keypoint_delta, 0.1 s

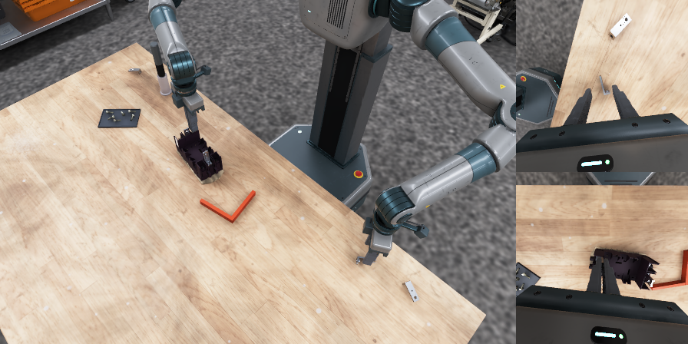R -223 969 898, -1 100 0, 59 1 -81, 4. L 319 1025 462, 0 100 0, -27 0 -96, 50. Base. Camera 1083, 0 81 59, 100 0 0

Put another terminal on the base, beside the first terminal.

R500500501492500509510500485 L500501500501501499499500500 B500500500
